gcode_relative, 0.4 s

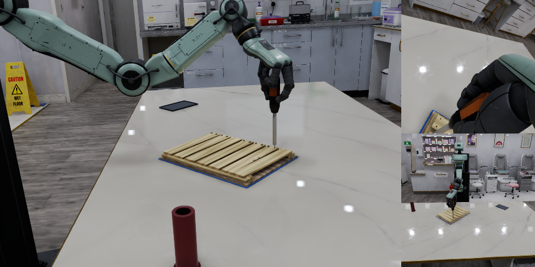R 816 118 182, 0 2 -100, 86 -51 -1, 19, tips 20 37 149, 31 73 150, 9 77 149, -13 51 67. Base. Camera 870 -999 445, -23 92 -32, 97 22 -5

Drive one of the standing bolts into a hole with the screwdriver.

G91 G1 X1.6 Y-0.8 Z-0.4 A0.0 B0.0 C0.0 S4.1
